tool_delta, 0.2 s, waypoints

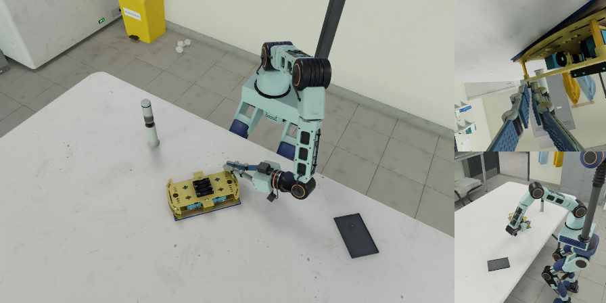R 46 1006 755, -80 32 50, -53 0 -85, 6. Base. Camera 1830, 3 77 63, 100 -3 0

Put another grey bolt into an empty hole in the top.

R504499498500484500494 B500500500
